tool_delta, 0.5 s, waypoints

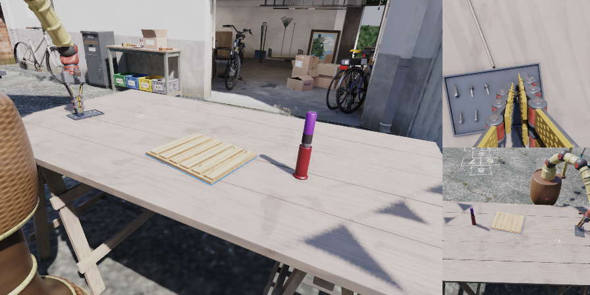R -676 396 1280, 11 98 -18, -71 -5 -70, 7. Base. Camera 437, 2 41 91, 100 -4 0

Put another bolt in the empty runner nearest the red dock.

R445503486503536507499 B500501500
